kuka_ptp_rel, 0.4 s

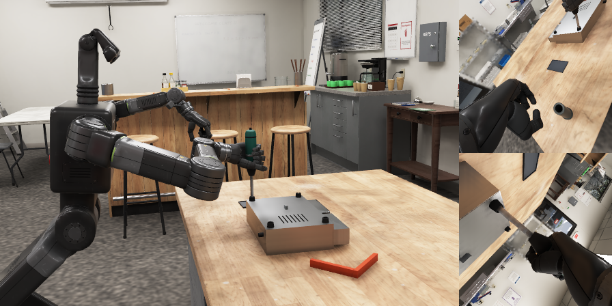R joints 76 22 -84 111 -5 -81 -12, 583 -36 967, 86 -50 -10, 48 86 -19, 0, tips 37 65 102, 19 34 73, 5 32 73, -8 27 68, -21 27 69. L joints 109 93 -93 107 103 -65 -16, 419 434 965, 0 -1 -100, -87 49 0, 4, tips 17 -33 107, 18 -61 108, 6 -43 74, -10 -40 66, -21 -39 59. Torso joints 228. Base. Camera 179 -1571 1303, 17 97 -19, 98 -18 -4

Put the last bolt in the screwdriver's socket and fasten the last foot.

R: PTP_REL {A1 -0.07, A2 -0.04, A3 -0.04, A4 -0.11, A5 -0.09, A6 0.07, A7 0.04}
